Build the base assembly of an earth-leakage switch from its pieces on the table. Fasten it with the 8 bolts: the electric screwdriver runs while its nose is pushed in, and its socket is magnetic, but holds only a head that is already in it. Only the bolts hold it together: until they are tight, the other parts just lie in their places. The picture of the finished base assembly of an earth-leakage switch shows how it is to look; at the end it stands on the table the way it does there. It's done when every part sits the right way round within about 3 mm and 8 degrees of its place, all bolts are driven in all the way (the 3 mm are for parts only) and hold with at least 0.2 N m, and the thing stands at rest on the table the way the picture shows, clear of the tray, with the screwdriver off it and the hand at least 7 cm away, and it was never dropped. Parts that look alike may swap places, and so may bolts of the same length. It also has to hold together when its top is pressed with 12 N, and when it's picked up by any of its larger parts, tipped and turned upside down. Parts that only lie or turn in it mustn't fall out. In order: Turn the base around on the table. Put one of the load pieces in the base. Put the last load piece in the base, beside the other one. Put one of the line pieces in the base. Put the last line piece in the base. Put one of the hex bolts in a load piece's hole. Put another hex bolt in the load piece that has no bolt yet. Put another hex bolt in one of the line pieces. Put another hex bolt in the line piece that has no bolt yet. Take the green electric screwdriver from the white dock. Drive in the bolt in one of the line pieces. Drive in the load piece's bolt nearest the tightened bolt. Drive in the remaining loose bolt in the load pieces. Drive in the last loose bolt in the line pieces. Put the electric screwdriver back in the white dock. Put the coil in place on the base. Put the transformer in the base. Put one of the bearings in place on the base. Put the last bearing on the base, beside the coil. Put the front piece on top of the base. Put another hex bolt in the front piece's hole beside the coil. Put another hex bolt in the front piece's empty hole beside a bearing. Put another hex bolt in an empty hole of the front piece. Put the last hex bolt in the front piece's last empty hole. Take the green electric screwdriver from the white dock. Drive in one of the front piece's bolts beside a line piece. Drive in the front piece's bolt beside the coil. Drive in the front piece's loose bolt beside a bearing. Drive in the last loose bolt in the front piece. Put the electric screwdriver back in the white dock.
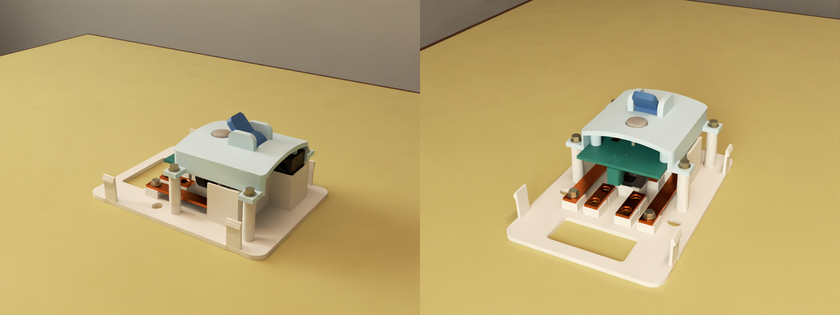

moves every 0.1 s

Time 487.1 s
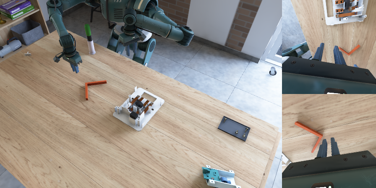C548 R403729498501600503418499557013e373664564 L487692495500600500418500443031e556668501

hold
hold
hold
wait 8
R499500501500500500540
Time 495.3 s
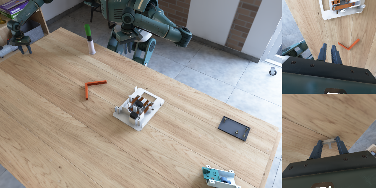C548 R298750568501600501400501493043e339672626 L480691498492600502414494450016e553668499

R520473493500509496500 L456496519500514515500
R530473489500513494500 L452495521500515516500
R539475486500517492500 L451495521499515517500
R545477483500520491500 L450494522498516518500
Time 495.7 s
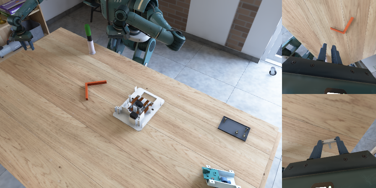C548 R310738564509600500401509511043e339668630 L461689506471596505409474469016e543671494

R548479482501521490500 L451494522497516518500
R549480481502522490500 L451494522496515518500
R548480481503522490500 L451494521495514518500
R549480481503522489500e500492493 L451493520495513518500e471508493
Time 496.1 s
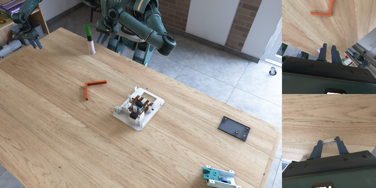C548 R330730557522598498412521542043e339666629 L440687515449586508414450491016e531675489

R550479480504521489500 L453494519494512517500
R549479480505521489500 L460494517494510515500
R548479480505521489500 L469495514495508512500
R549480480506521489500 L479497509497506509500
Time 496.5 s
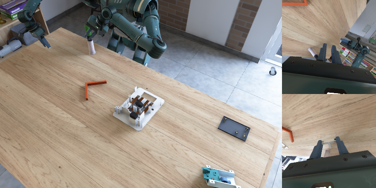C548 R351721549536593495433529568043e339663625 L423684522434574511426433509016e520678487

R549479480507521489500 L487499505498503506500
R549479480508520489500 L494499502499501503500
R548478480508520489500
R548478481509519488500
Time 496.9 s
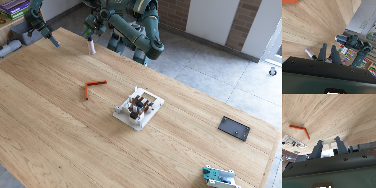C548 R372712541548587493461529587043e340661619 L419684524430571512430429512016e518679487

R548478481509519488500e503490482
R548479481510519488500
R548479481511518488500
R547480482511517488500 L500502500
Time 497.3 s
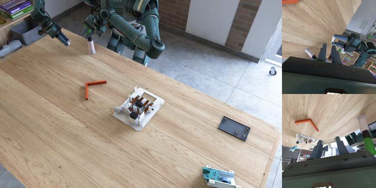C548 R393703533560579491490518598043e341657610 L419684524430571512430429512016e518678488

R545480482511516489500
R539483484510514491500
R531486487508511492500
R521490491505508494500
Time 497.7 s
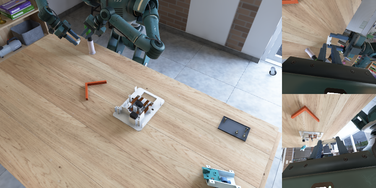C548 R410695526569572489512503599043e344655602 L419684524430571512430429512016e518678488

R512494495503505496500
R506497498
hold
R500500500
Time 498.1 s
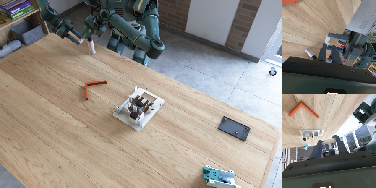C548 R413694525571570488516500599043e345655600 L419684524430571512430429512016e518678488

hold
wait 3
L499502500
L497504501
L493507502499499500500
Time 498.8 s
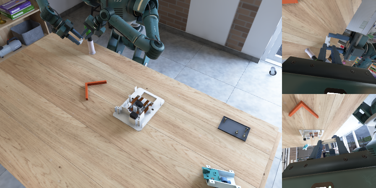C548 R413694525571570488516500599043e345655600 L418685524430571512430429512016e518679488

L490509502498498499500
L489510502
L491509502
L493508501
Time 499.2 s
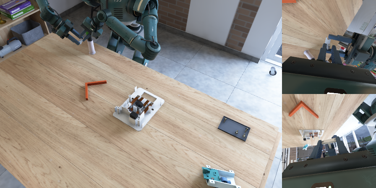C548 R413694525571570488516500599043e345655600 L414689525431571509430430512016e514680488

L493507501
L495506501
L496504500
hold
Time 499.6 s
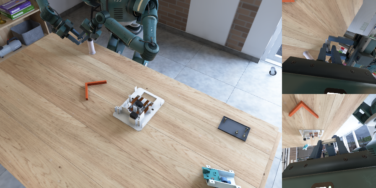C548 R413694525571570488516500599043e345655600 L412691525431571509430430512016e512682488

hold
L500500500500500500484
hold
hold
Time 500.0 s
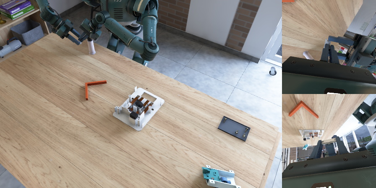C548 R413694525571570488516500599043e345655600 L412691525431571509430430512005e512682488

hold
hold
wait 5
R500500500501500500514
R500500500501500500509
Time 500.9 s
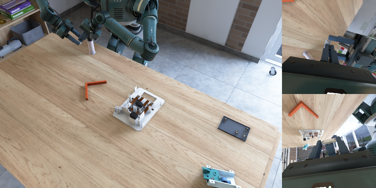C548 R413694525571570489516500599051e345655600 L412691525431571509430430512004e512682488

hold
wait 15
R499500500
R497498500
R494495501
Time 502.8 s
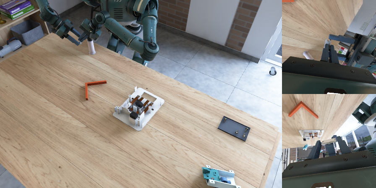C548 R412693525571570489516499599052e345655600 L412691525431571509430430512004e512682488

R490490503499500501500 L501499500
R486488506500500502500
R480488513501500504500 L503498499
R475490520501500507500 L506499496499500499500
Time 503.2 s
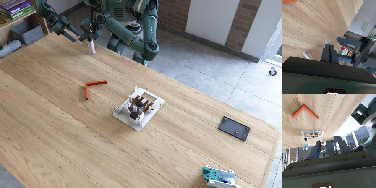C548 R406689528569572489517500599052e344652604 L413691525431571509430430512004e512682488

R471495528502500510500 L511501491498501498500
R469499535503500513500 L516504485498502496500
R466503540503500516500e497488537 L523509477498503494500
R465505544503500518500 L528513470496503493500
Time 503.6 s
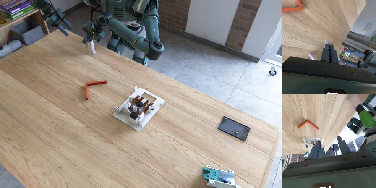C548 R393688542554583491517500599052e342648618 L419693518435575509426434516004e520681488

R465506545503500518500 L532516465495504492500
R465506545504499518500 L534517462495504491500
R464506545504499518500 L535518461496505491500
R464505545504500518500 L535518461496505491500
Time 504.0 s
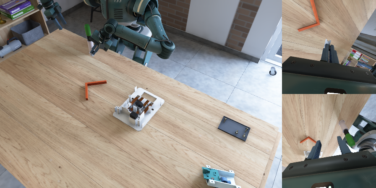C548 R378691560531595494516500599052e341648635 L434700503445583508420445524004e534680491

R465504544504500518500 L535518462496505490500
R467503541503500517500 L535518462496504490500
R472503535503500514500 L534518461496505491500
R479502528503500511500 L535517461496505491500
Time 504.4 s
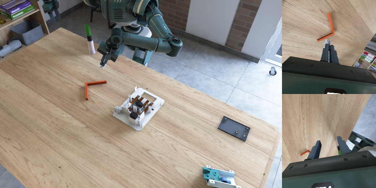C548 R364692577508600498517501599052e343653650 L449707487457590507416457533004e544679495

R486501518502499508500 L536517461496505490500
R492501510501500505500 L536517462496505490500
R496501505501500502500 L535518462496505490500
L535518461497505491500
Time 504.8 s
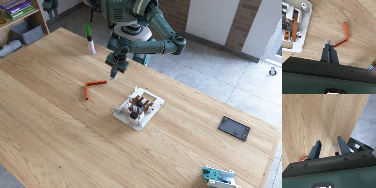C548 R360693583501600500516500599052e344655654 L464715471471595505414471541004e548678497

L535517461497505491500
L536517461497506490500
L535517461497506490500
L535517461497505490500
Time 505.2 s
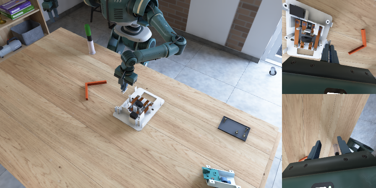C548 R360693583501600500516500599052e344655654 L479722454484599503414485549004e548679497

L534517463498505491500e493498496
L531517465498505492500
L526517470498505493500
R500500500 L520518477498503494500
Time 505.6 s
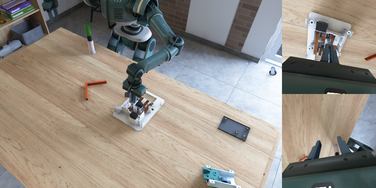C548 R360693583501600500516500599052e344655654 L493729440496600502417496556004e544679495

L513517485498502496500
L508514492499501498500
L503510497
L500507499
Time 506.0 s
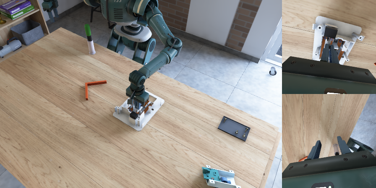C548 R360692583501600500516500599052e344655654 L497735436500600501418500557004e543680495

hold
hold
hold
hold
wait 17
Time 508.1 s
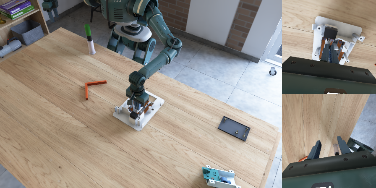C548 R360692583501600500516500599052e344655654 L497736436500600501418500557004e543681495

L499501500499501500500
L498502499
L498503499499500500500
L498504500499500500500
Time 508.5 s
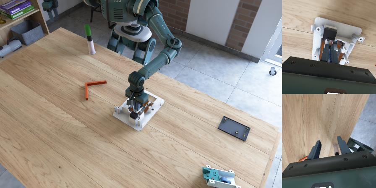C548 R360693583501600500516500599052e344655654 L496737435500600500418500558004e542681495

L499505500
L500506500
L500506500
L501506500
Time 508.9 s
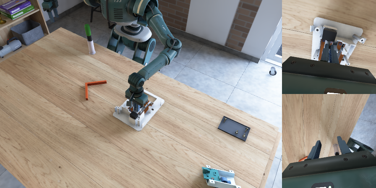C548 R360692583501600500516500599052e344655654 L496739435500600499419501558004e542682495

L501505500
L500504500
hold
L500501500
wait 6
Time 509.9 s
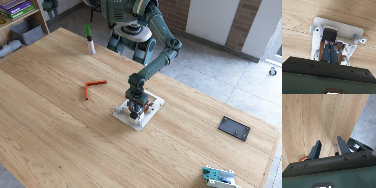C548 R360692583501600500516500599052e344655654 L496740435500600499419501558004e543682495

L500501500500500500515
L500501500500500500509
hold
hold
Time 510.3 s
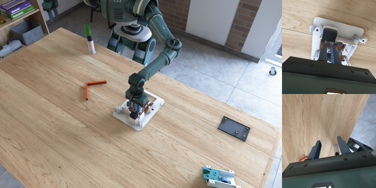C548 R360692583501600500516500599052e344655654 L496740435500600499419501558013e543682495

hold
L500498500
L500497500
L500493500
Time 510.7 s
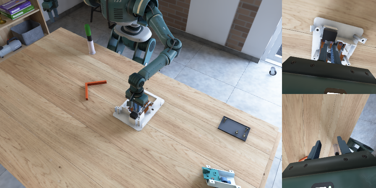C548 R360692583501600500516500599052e344655654 L496739435500600499419501558013e543682495

L500489500
L500483500
L500479501
L500480500
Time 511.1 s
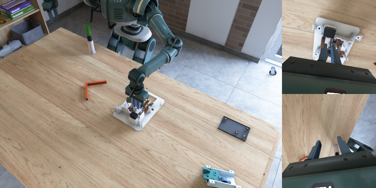C548 R360692583501600500516500599052e344655654 L496732435500600499418501558013e543680495

L500486500
L500492500
hold
hold
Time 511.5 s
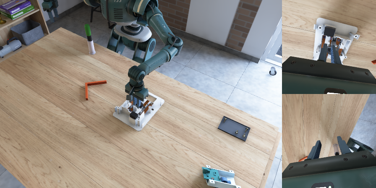C548 R360692583501600500516500599052e344655654 L496729435500600499418501558013e543678494

hold
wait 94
L500499501
L499497505
L498492511
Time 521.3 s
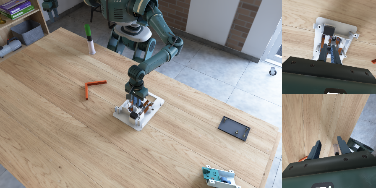C548 R360693583501600500516500599052e344655654 L495728437500600499419501558013e544678495

L498487519
L496482528
L495479535
L495476540
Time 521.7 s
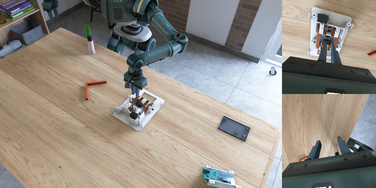C548 R360693583501600500516500599052e344655654 L494720449500600499419501558013e550676498

L495474542501500500500
L495474543
L495474544
L495473544
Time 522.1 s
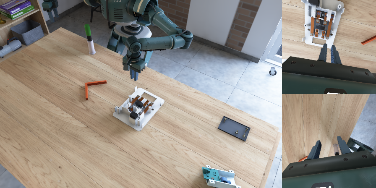C548 R360693583501600500516500599052e344655654 L492709468500600499419501558013e556673501

L494473544
L493474543502500500500
L493474542
L494476538
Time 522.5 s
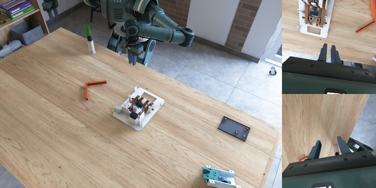C548 R360693583501600500516500599052e344655654 L489698485500600499419500558013e558670502

L496480532
L497485524
L498490516
L499495508
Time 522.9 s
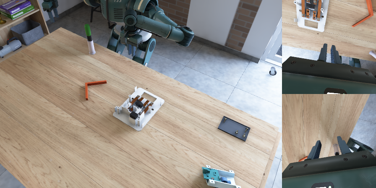C548 R360693583501600500516500599052e344655654 L488693495500600500419500558013e556669501

L499498503
hold
L500500500
hold
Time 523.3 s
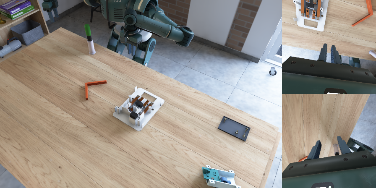C548 R360692583501600500516500599052e344655654 L488692495500600500418500558013e556668501

hold
B500501500
B500503500
B500507500
B500510500
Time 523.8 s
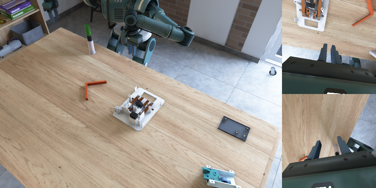C548 R361693582501600500516500599052e345655653 L489692494500600500418500558013e557668500

B500514500
B500517500
B500520500
B500522500
